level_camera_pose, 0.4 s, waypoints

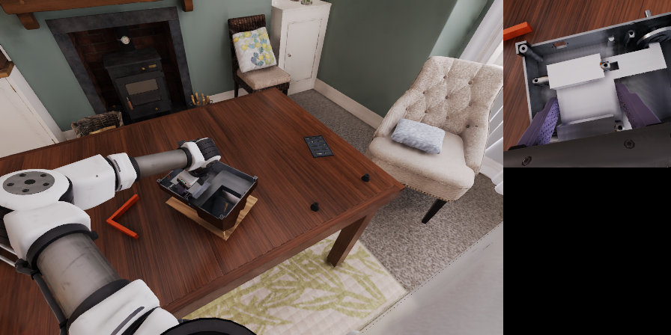R -216 612 537, -42 86 28, 54 -2 84, 75. Base. Head -28 45. Camera 718, 0 71 71, 100 0 0
R446653384458586528554498584075 B500500500 E500500

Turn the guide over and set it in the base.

R446654385460587528554498584089 E501500
